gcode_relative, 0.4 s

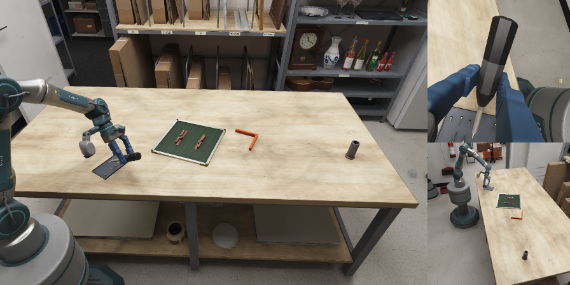R 375 -299 115, -34 -41 -85, -87 48 11, 33. Base. Camera -473 -708 926, 77 2 -63, 3 -100 1

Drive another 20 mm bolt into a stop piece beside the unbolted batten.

G91 G1 X58.6 Y-64.3 Z27.4 A-10.7 B4.5 C7.2 S0.6
